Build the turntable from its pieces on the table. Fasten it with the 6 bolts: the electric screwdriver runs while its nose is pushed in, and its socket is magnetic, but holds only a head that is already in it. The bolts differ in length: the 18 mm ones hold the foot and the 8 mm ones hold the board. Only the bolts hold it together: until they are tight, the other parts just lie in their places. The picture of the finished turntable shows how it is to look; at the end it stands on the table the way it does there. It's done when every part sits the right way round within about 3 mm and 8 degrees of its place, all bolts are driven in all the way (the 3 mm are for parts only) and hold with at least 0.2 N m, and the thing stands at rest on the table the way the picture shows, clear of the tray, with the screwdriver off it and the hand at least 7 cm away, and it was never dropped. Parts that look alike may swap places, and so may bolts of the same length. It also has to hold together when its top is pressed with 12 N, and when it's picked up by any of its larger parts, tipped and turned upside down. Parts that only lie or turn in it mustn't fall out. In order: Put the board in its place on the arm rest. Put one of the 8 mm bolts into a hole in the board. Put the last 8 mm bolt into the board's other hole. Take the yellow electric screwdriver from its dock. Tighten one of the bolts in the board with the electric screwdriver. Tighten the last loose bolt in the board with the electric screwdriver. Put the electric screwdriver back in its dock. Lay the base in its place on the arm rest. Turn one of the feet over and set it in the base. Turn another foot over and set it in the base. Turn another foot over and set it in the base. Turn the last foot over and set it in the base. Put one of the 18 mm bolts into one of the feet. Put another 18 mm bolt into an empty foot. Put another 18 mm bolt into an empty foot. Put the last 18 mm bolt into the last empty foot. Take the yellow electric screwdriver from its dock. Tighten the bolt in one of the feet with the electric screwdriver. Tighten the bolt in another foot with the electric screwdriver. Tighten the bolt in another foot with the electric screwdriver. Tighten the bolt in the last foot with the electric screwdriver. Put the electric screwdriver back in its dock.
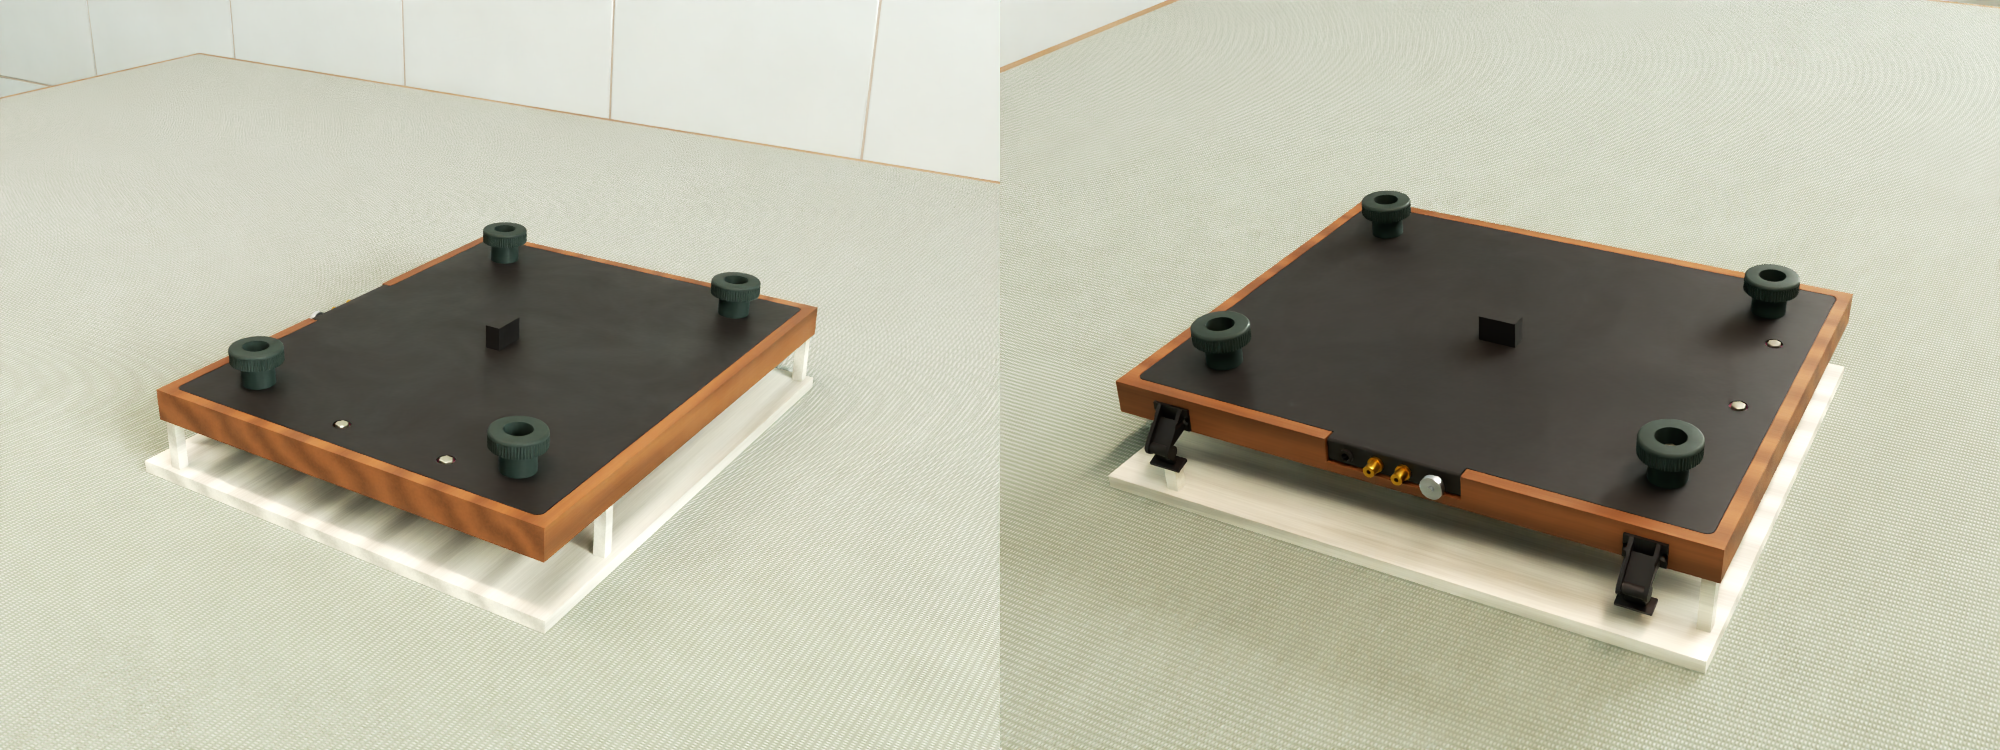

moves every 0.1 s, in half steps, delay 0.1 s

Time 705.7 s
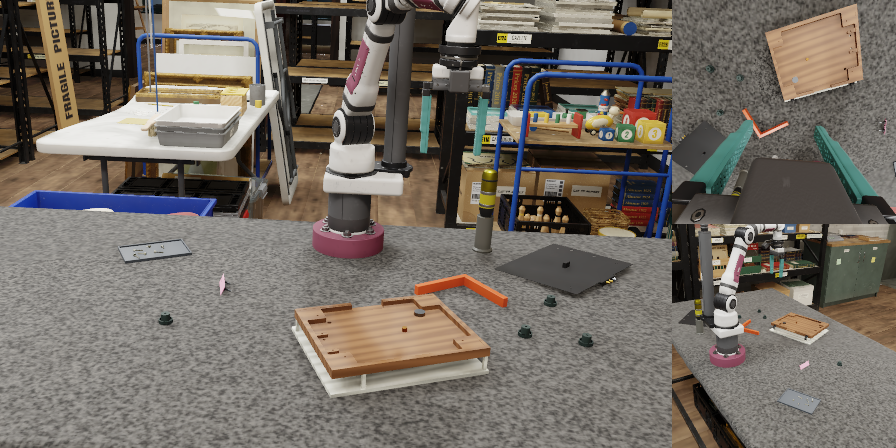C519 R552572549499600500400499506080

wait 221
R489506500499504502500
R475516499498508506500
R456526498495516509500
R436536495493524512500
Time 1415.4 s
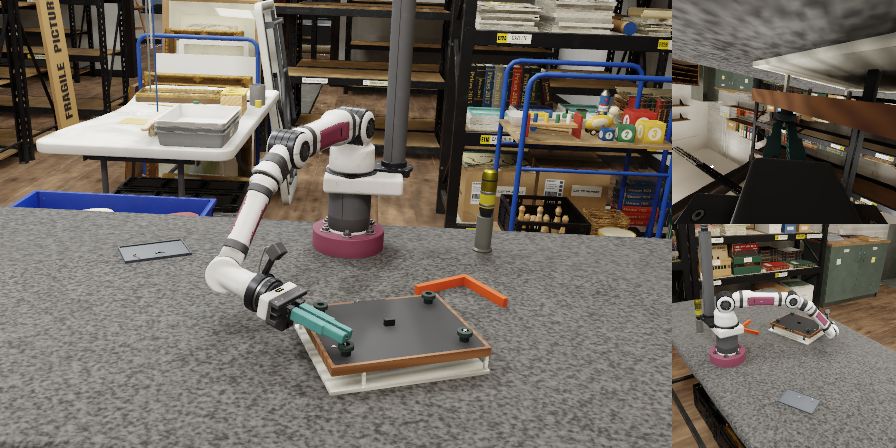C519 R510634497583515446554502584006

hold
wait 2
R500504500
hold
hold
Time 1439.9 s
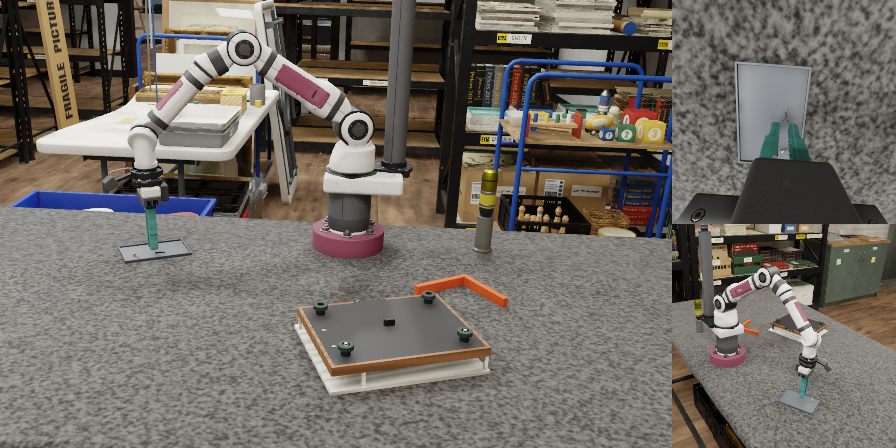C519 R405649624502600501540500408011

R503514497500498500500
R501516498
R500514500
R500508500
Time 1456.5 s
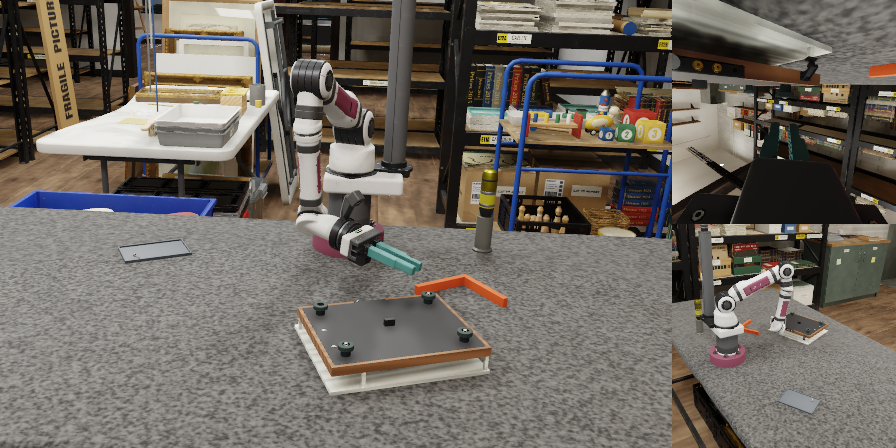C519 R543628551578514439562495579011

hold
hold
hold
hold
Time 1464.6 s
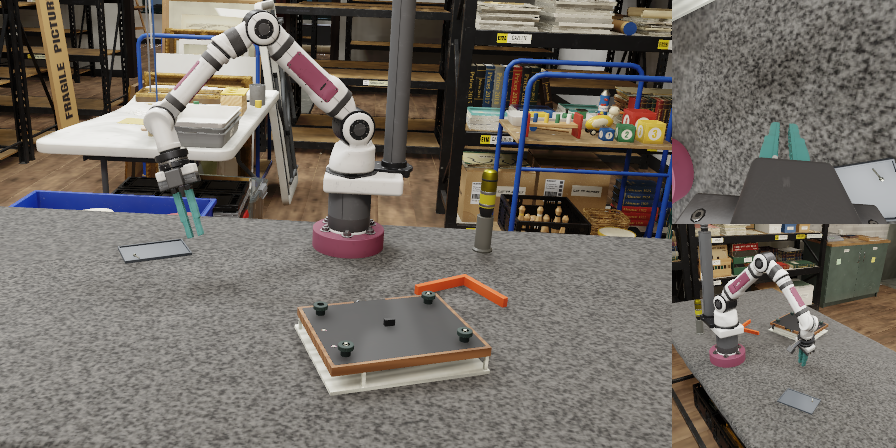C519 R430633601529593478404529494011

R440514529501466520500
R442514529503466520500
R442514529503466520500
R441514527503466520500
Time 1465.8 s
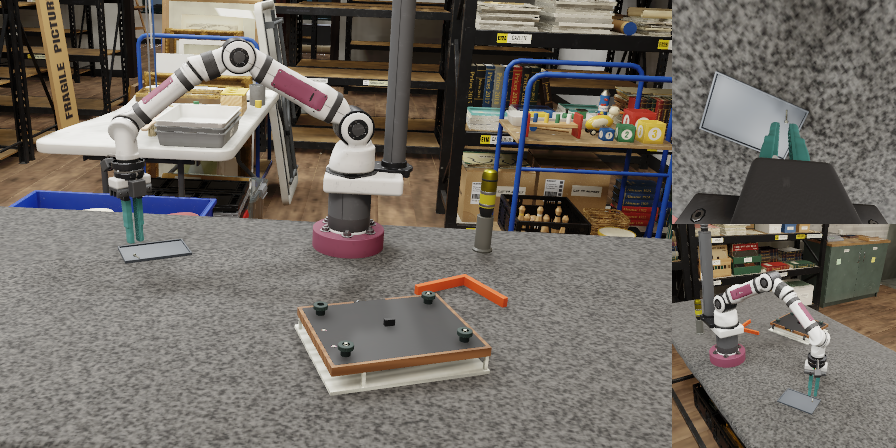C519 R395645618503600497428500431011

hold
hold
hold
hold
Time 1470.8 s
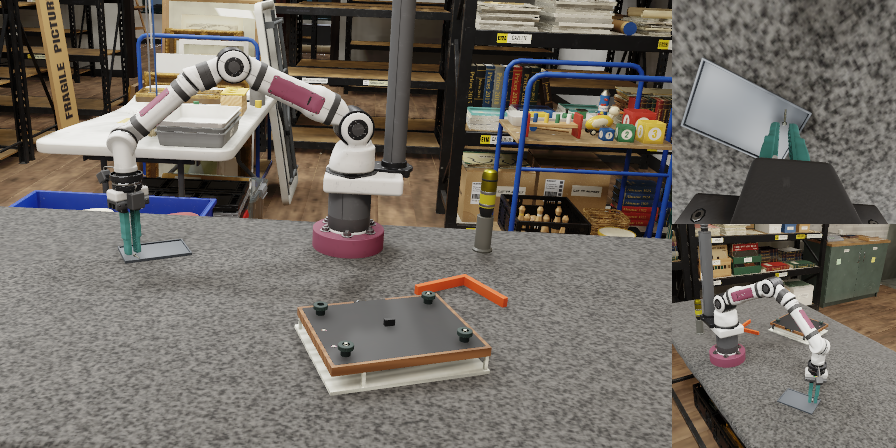C519 R394651618502600498431500427011

hold
hold
R502502501500500500489
hold
hold
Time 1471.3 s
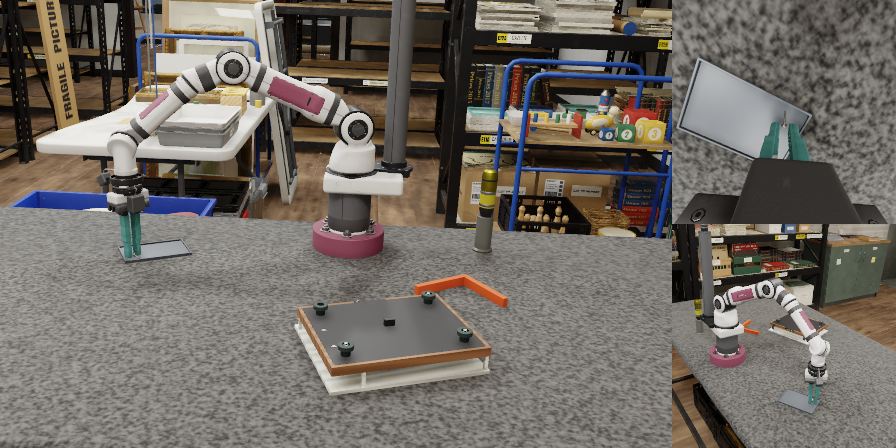C519 R394652618502600498431500427011

hold
hold
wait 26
R500490500
R503470499500502500500
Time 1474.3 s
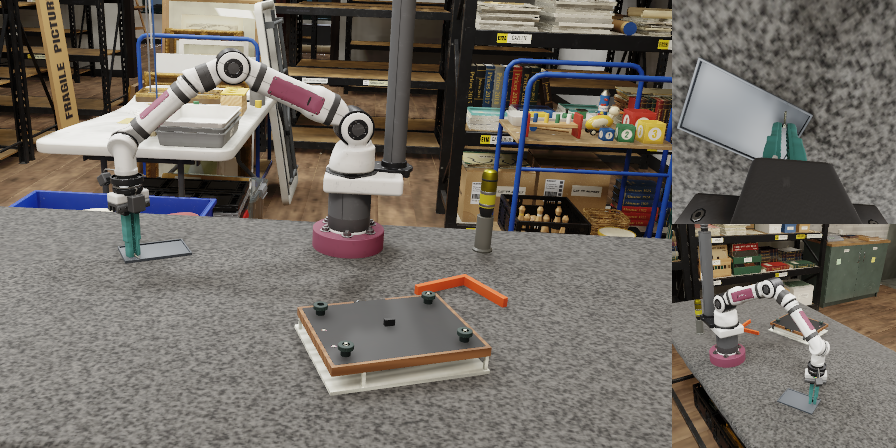C519 R394652618502600498431500427006

R512458492500508496500
R527460478500518489500
R539468466500526483500
R545476461501530479500
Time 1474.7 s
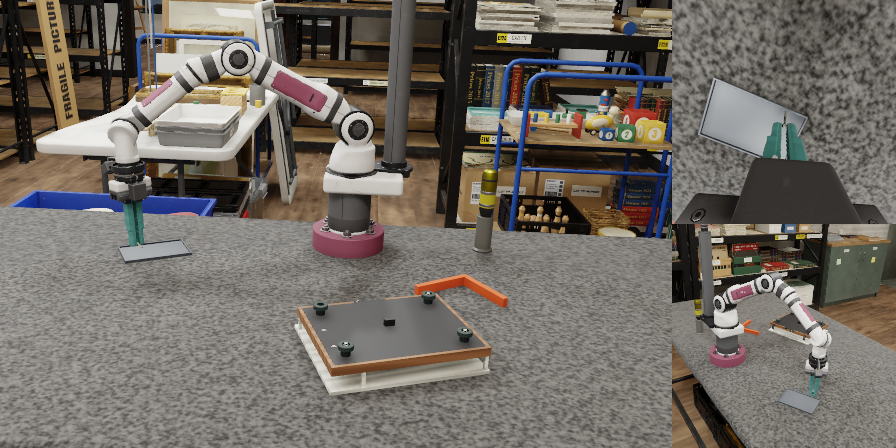C519 R398644615506600497425503434006

R545480459501532479500
R547482456501534479500
R549486456504532478500
R549488461506532479500
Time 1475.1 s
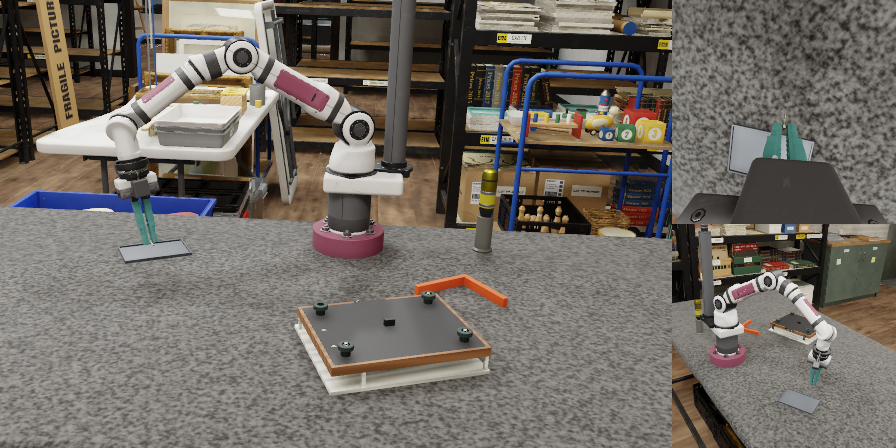C519 R407640606519598496412515454006

R549488461506532479500
R549484461506530479500
R549484461508530479500
R547486460509530478500
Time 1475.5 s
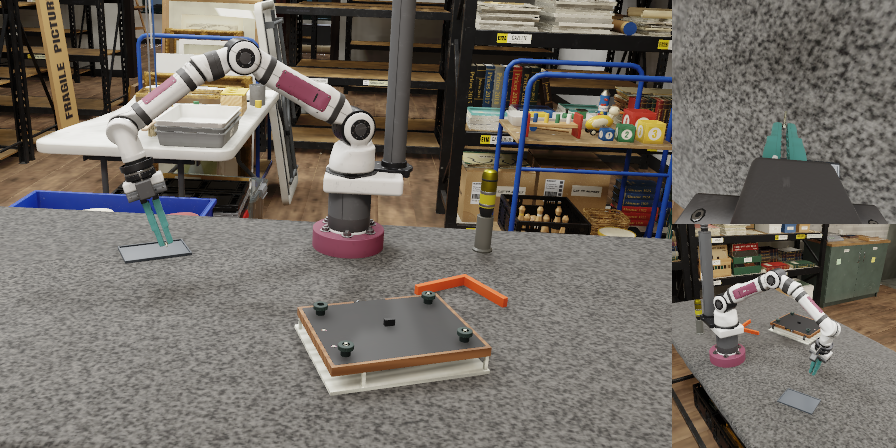C519 R418637598532595495408530476006

R547488460509530478500
R547488460510530478500
R547488460513528477500
R547488460513528477500
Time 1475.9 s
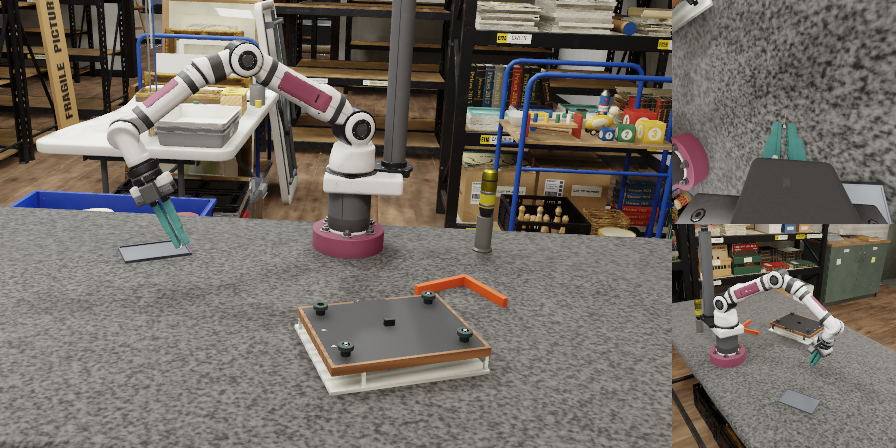C519 R428634589545589494411545500006

R547488460512528479500
R548490463515528478500
R548490463515526478500
R547488460515526478500
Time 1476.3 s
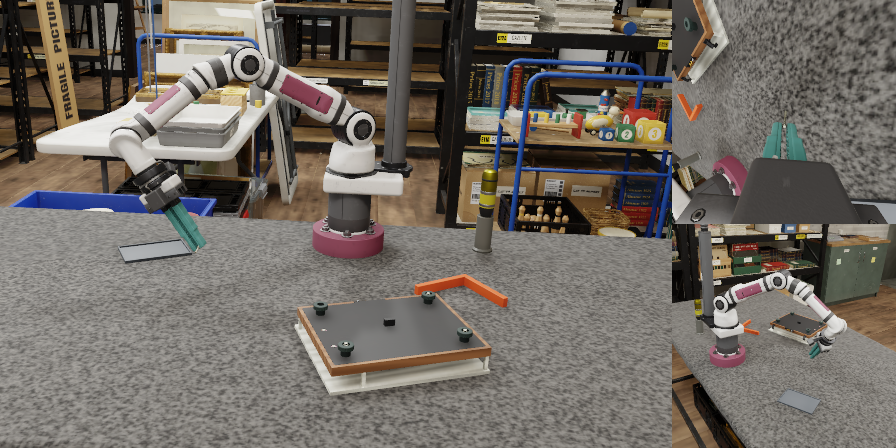C519 R438632581557582492422557524006

R547488460517524479500
R547490460519524477500
R547492460519524477500
R547492462519524477500
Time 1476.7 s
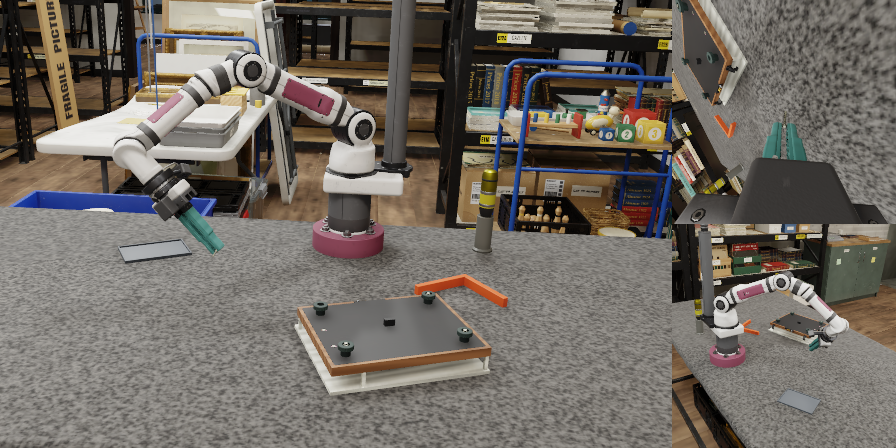C519 R448630572568573492438563546006

R547490460519522477500
R545492459519520477500
R545494459521520478500
R545496461523520479500
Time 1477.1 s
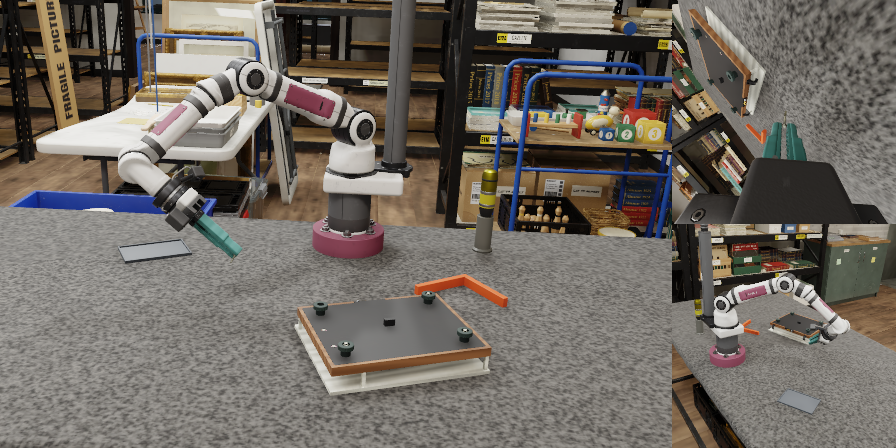C519 R459629564577563490457563564006

R545496461523520479500
R547496462524518477500
R547494462524518477500
R545494461523518479500
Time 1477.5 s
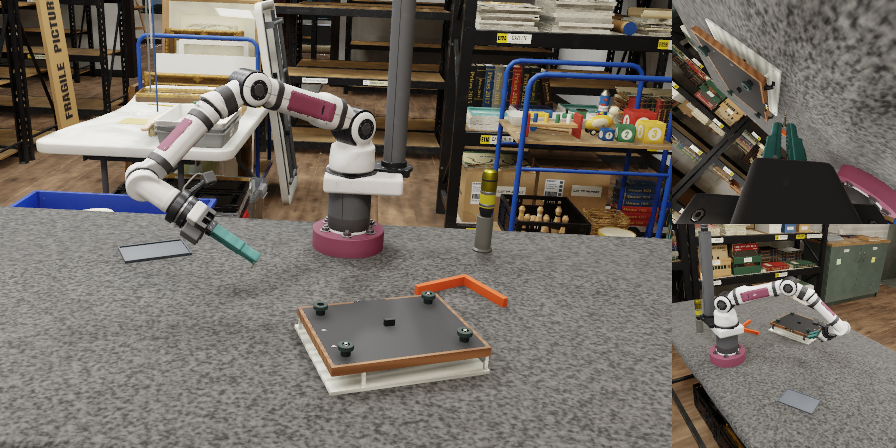C519 R469628556585551490477555580006

R545496461524516477500
R547498460526514478500
R547498460526514478500
R545498461526514478500
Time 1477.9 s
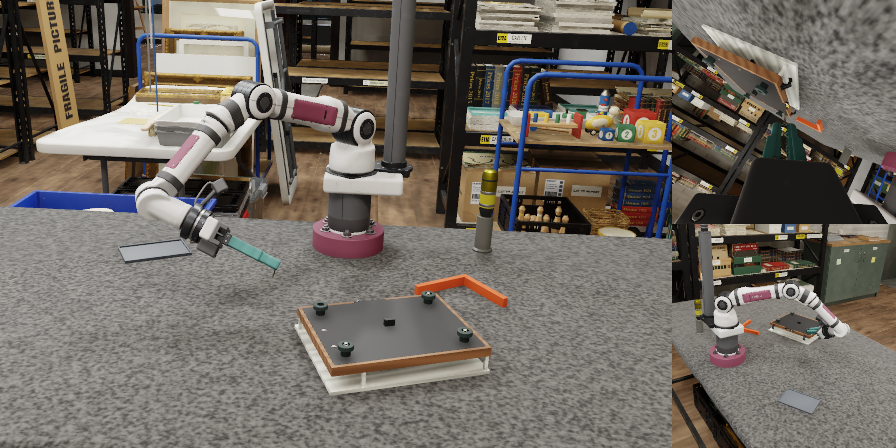C519 R480628548591539489494540591006

R543498459527512478500
R545496459528510476500
R545496459528510476500
R545500461527510478500
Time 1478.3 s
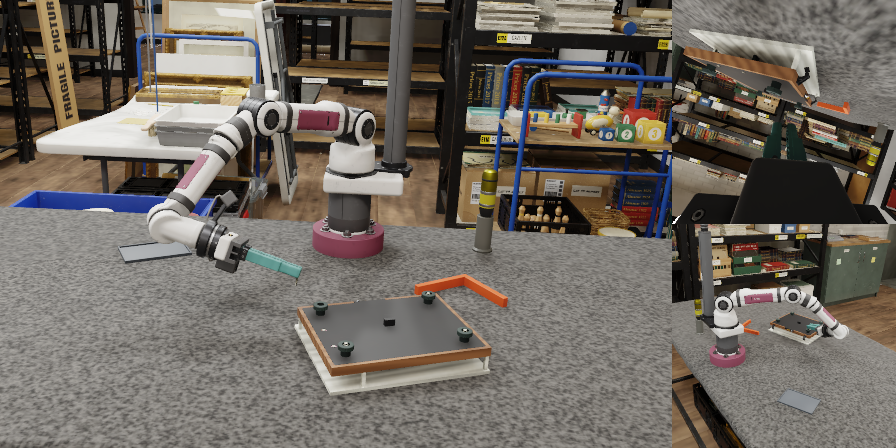C519 R491627540596526488507519598006

R539508466524508481500
R530516471519506484500
R522524481513504488500
R510530491
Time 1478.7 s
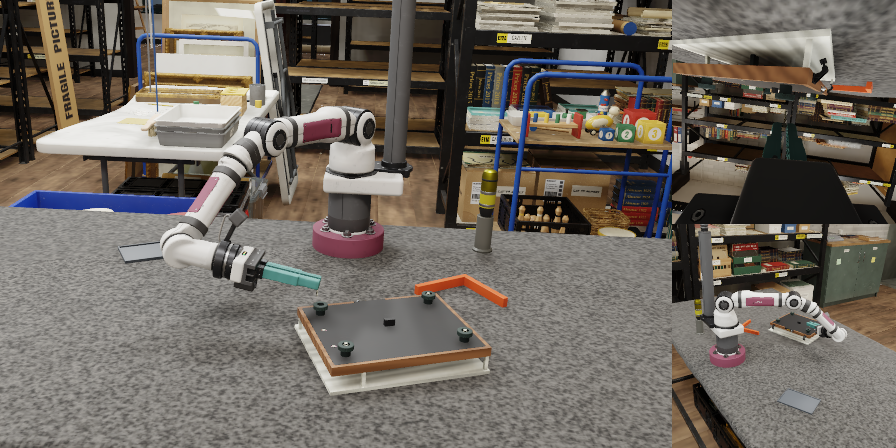C519 R499629533598515488512501599006

R503526499
hold
hold
R498500499
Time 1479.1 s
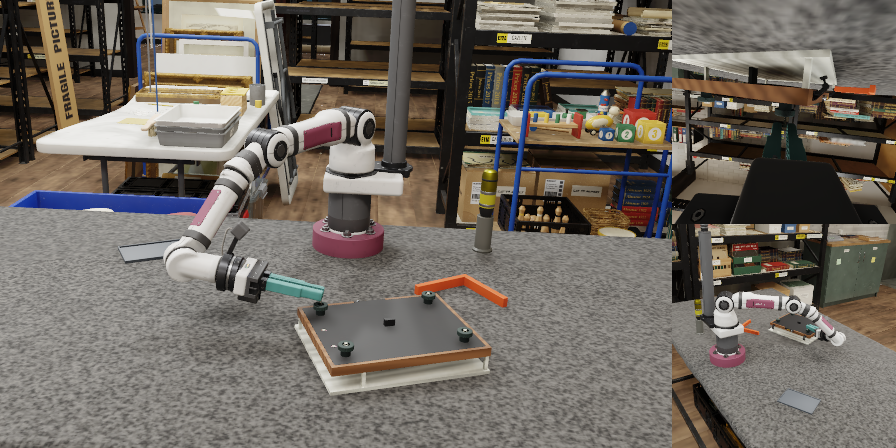C519 R500633533598514487514499599006

hold
hold
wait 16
R501502498501500496500
hold
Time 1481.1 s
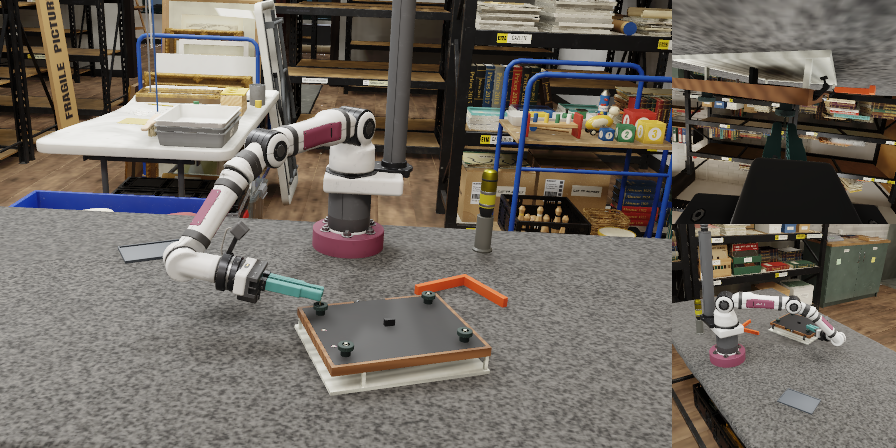C519 R500633533598514487513499599006

hold
hold
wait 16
R500502500
hold
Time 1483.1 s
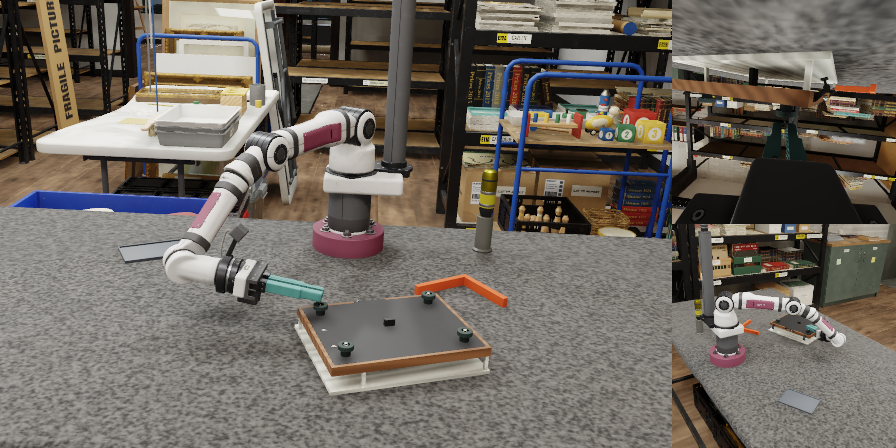C519 R500633533598513487513499599006

hold
R500502500
hold
R500502500
R500502500
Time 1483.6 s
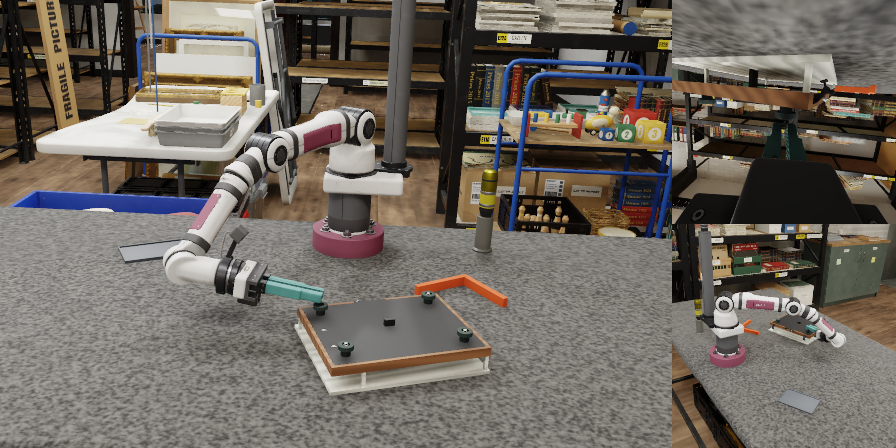C519 R500634533598513487513499599006

hold
R500502500
R500502500
R500502500
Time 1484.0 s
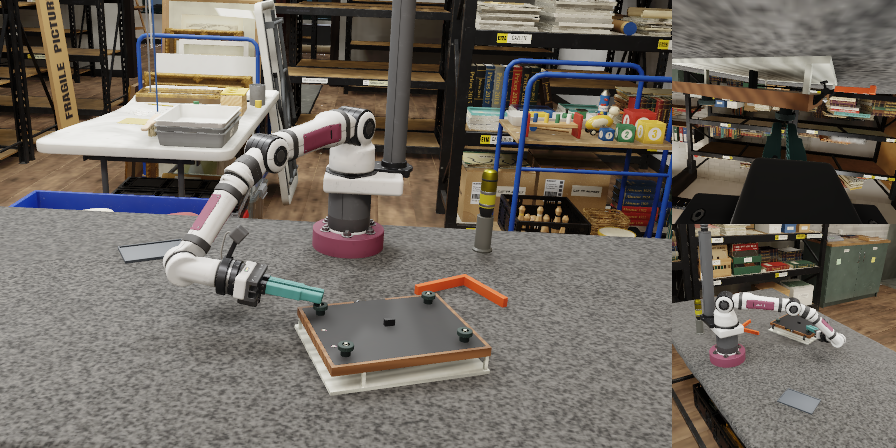C519 R500634533598513487513499599006

R500502500
hold
R500502500
hold
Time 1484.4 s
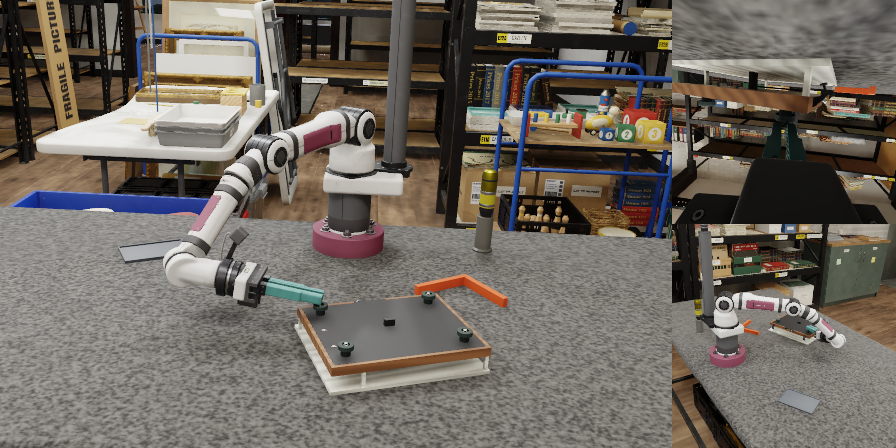C519 R500635533598513487513499599006

hold
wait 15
R500500500500500500514
R500500500500500500505
hold
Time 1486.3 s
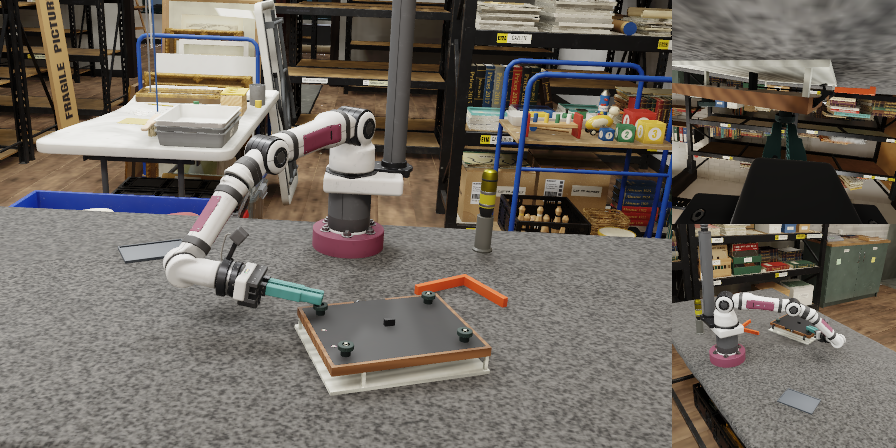C519 R500635533598513487513499599006

hold
hold
hold
hold
R498494499
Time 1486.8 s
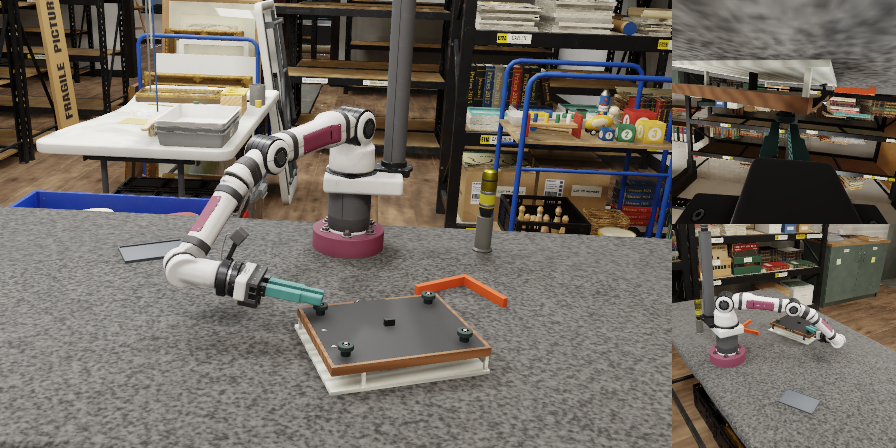C519 R500635533598513487513499599011

R497484501
R488478504
R473474505
R466476504
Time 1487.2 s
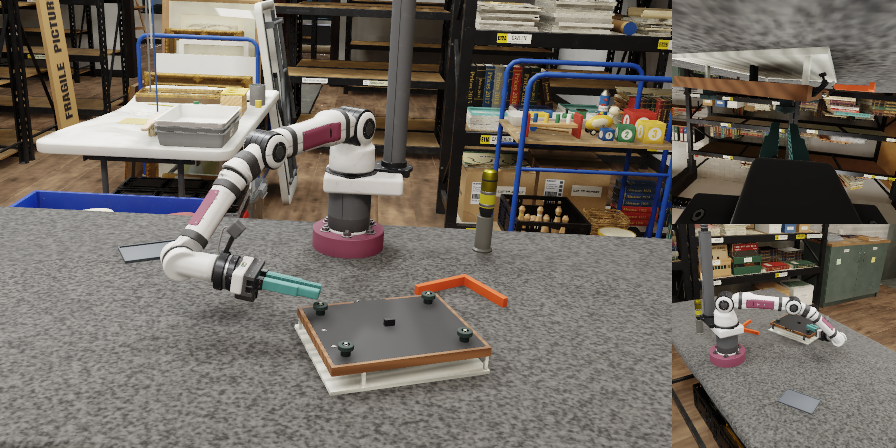C519 R498631533598513487514498599011

R468480505
R478488502
R491494501
hold
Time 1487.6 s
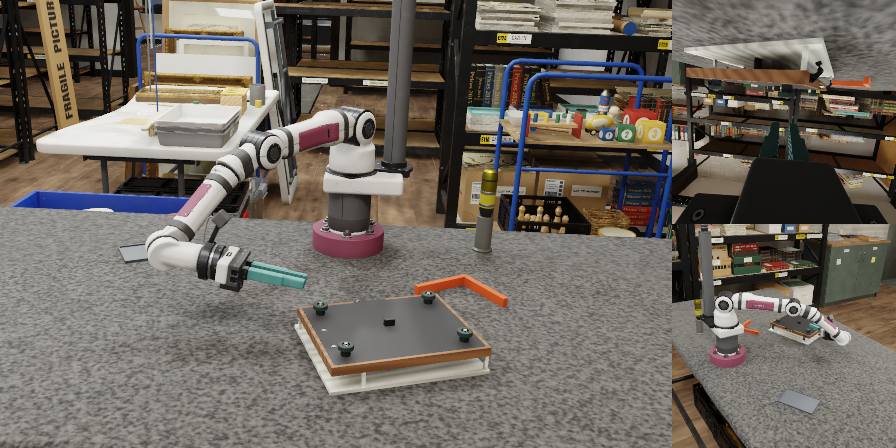C519 R492628534598513487513499599011

R500500500
hold
hold
hold
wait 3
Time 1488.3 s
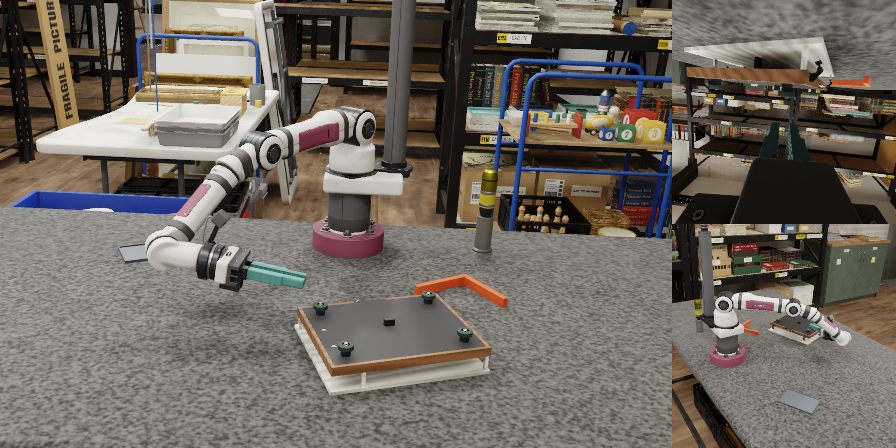C519 R492628534598513487513499599011

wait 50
R506498507497498503500
R516492515489492507500
R523486524482486513500
R528484532477482515500
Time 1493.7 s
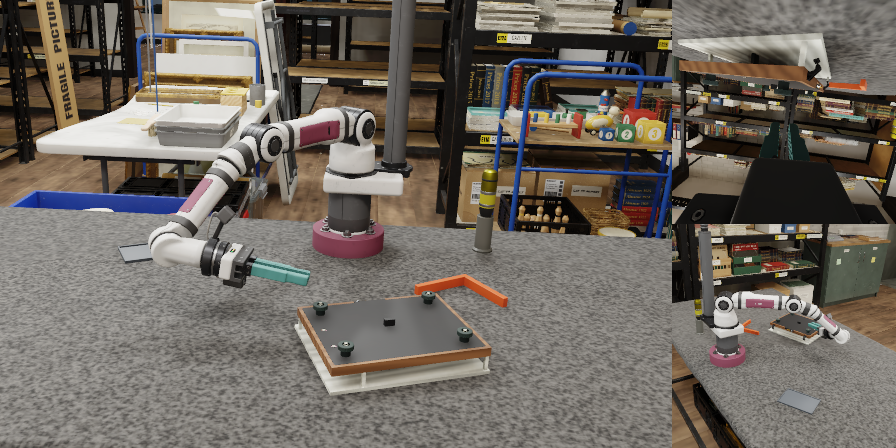C519 R494627536598516490510504599011

R533482536475478516540
R534482539473476513540
R534482539474474512540
R536482539474472512540
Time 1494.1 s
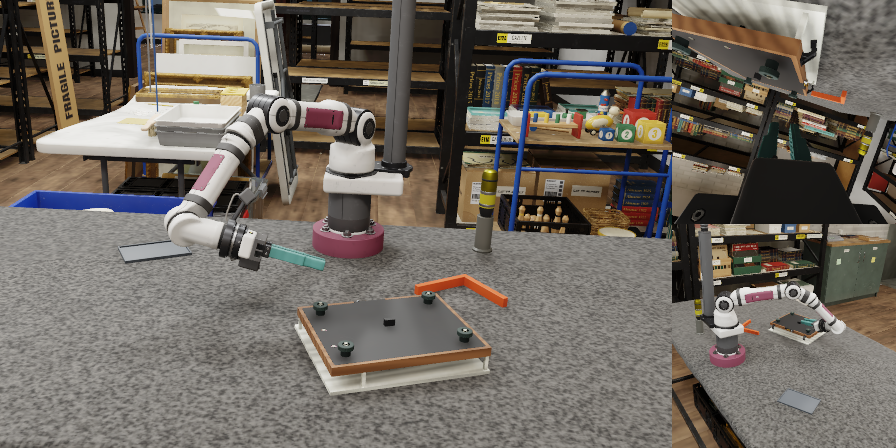C519 R501623543597525500494524597021

R534482539475472510540
R532482540476472508528
R532480540474472507500
R534482539474470505500
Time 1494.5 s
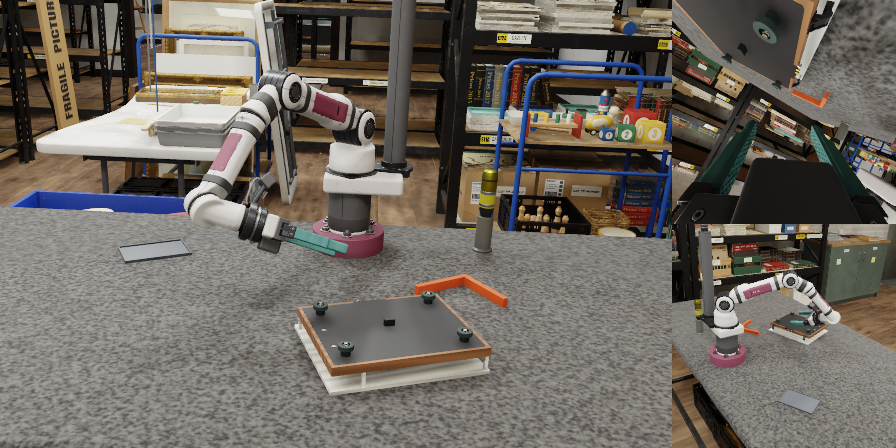C519 R508619552593533513473540587070

R534484539475470503500
R536484539475472503500
R534484539475472503500
R534486539474470501500
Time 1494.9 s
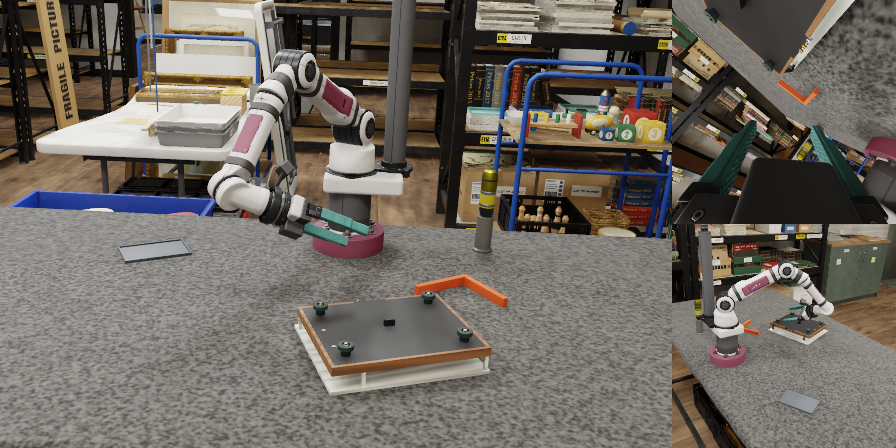C519 R515616560588540525455555571070

R533486538475470499500
R533486538477470500500
R533486538477470500500
R534486539475472499500
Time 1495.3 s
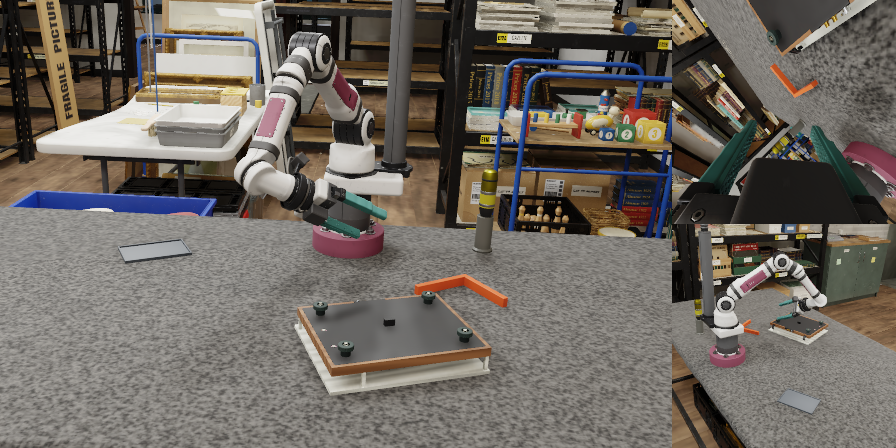C519 R523612568582546535442566548070

R534486539475472499500
R533486538477470498500
R531486535477470498500
R533486536478470496500
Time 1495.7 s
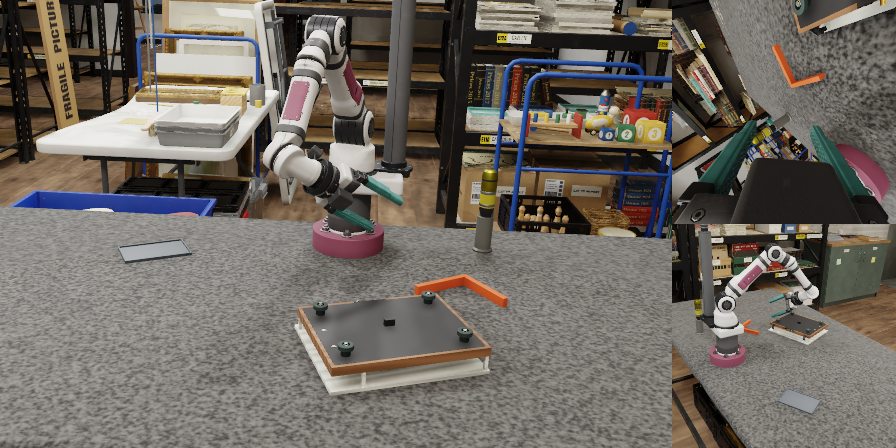C519 R530609576574552543436573522070

R533486538476470495500
R531486535476470495500
R531486535479470494500
R531488535479468494500
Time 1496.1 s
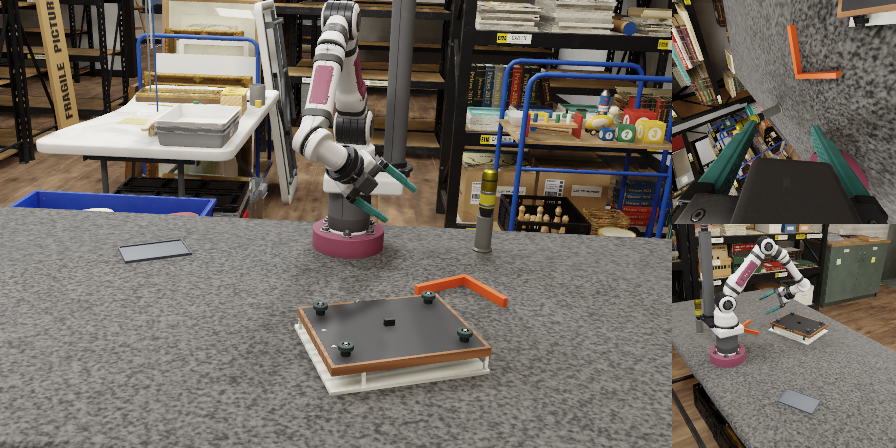C519 R537606583565558548436577494070

R533488536479468492500
R534488534479470492500
R534488534479470492500
R533490536479470492500
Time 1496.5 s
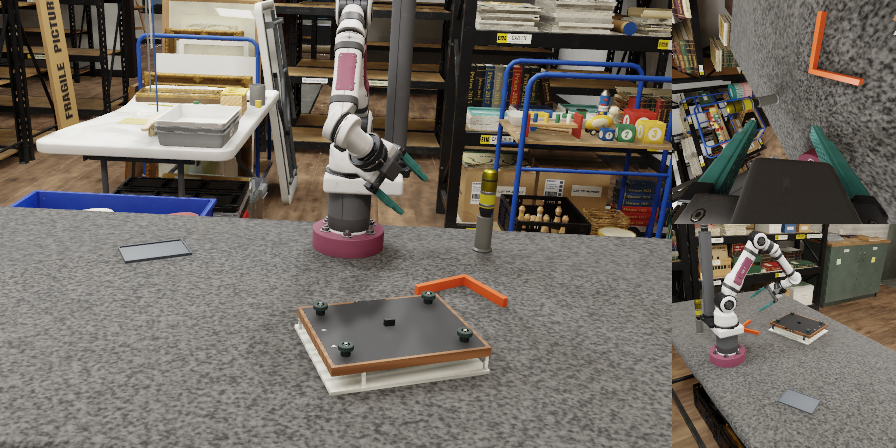C519 R545603591557563553444577468070

R533490536480470490500
R531490537480470490500
R531490537482468491500
R531490535483468489500
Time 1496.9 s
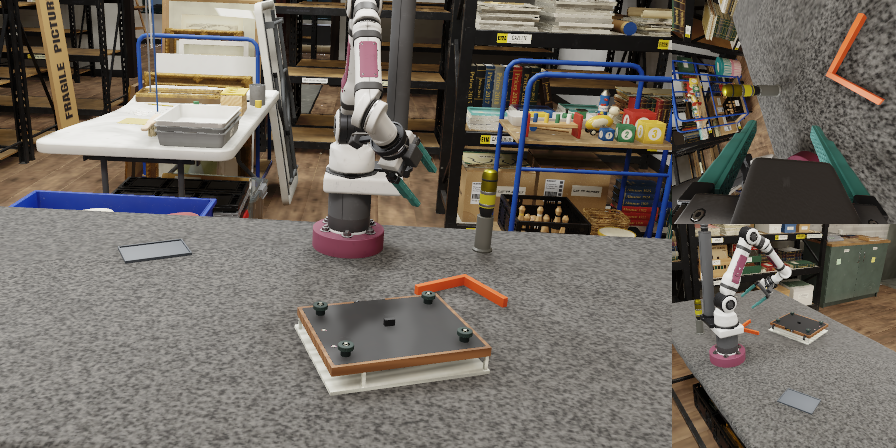C519 R552601600548568555459573445070

R531490535481470488500
R532490534481470488500
R532490534483468489500
R530492535483468489500
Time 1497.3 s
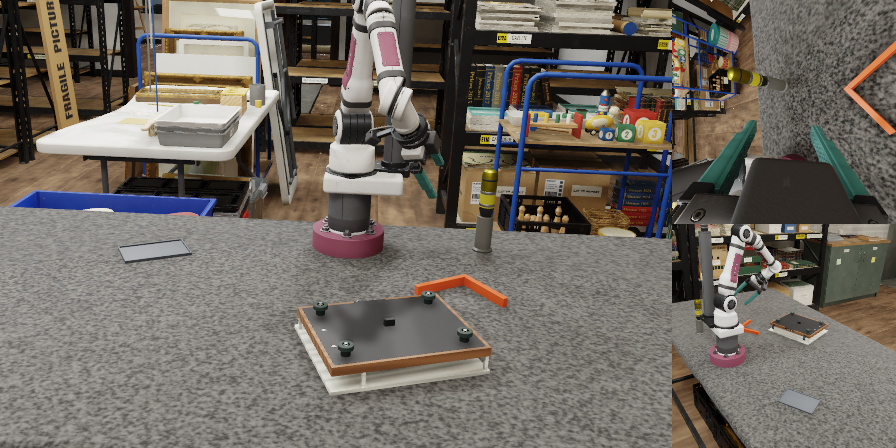C519 R559599608541573556479566428070

R530492535483470487500
R530492533485470488500
R530492533485468488500
R530492533483468487500
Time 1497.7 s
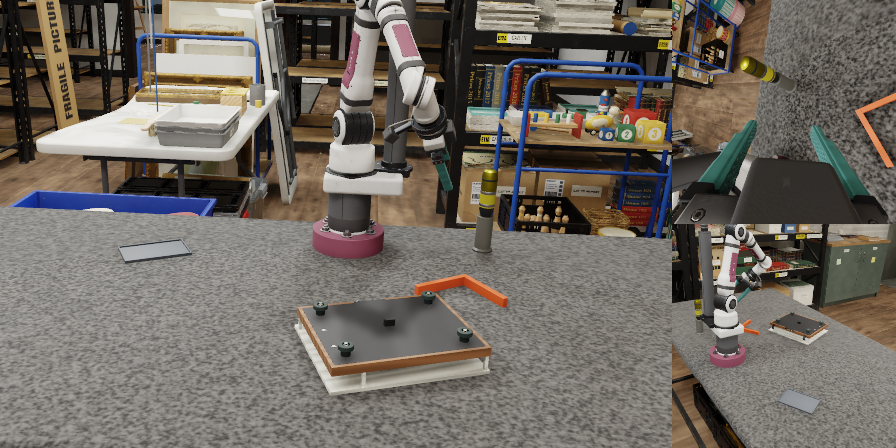C519 R566597616533577555503558418070

R530492535486468486500
R530492535486468486500
R532492534486468486500
R532492534486468486500
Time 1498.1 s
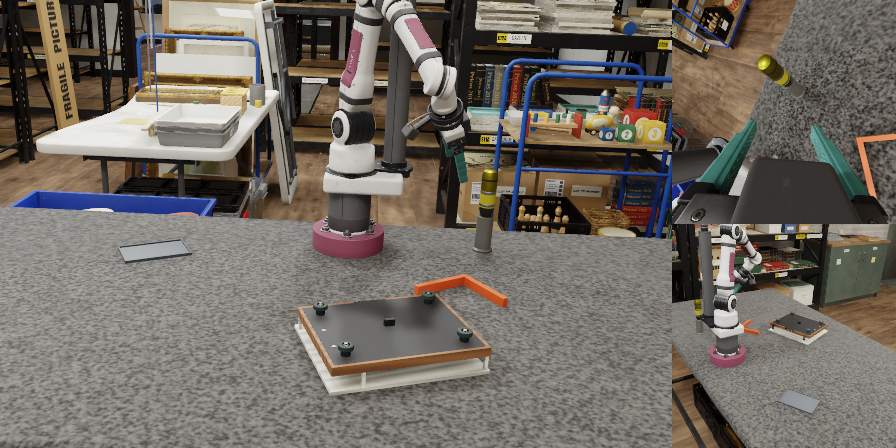C519 R572595624527580553528546416070

R530492533486468486500
R530494535487468484500
R530494535489468485500
R530496533489468485500
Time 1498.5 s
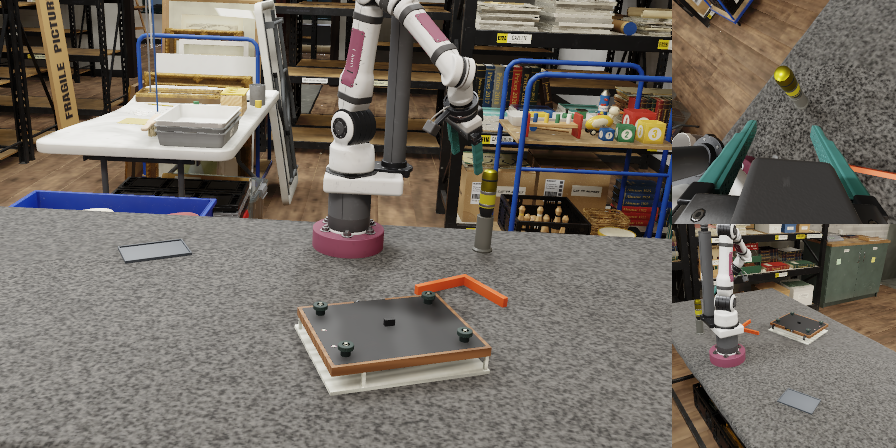C519 R579594632523583551552534422070

R530496533489468485500
R530496535489468485500
R530494535489468485500
R530494533489468485500
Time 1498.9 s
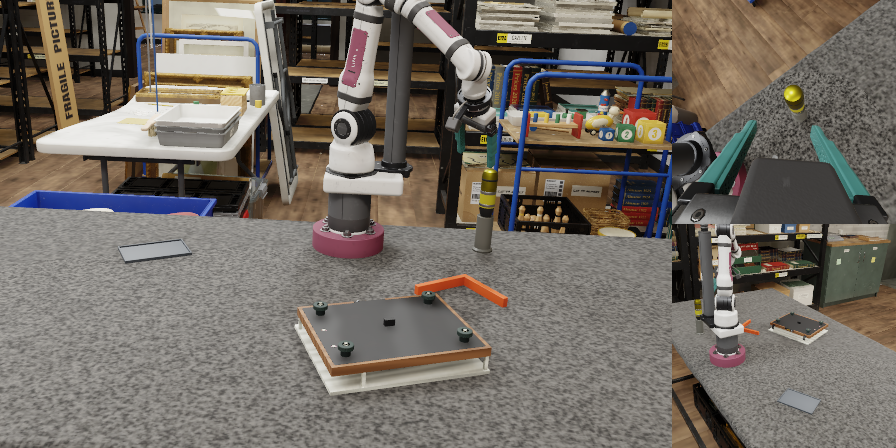C519 R585593640519586548573521435070

R532494534488468487500
R532494534488468487500
R532496534490466486500
R530500533490466486500
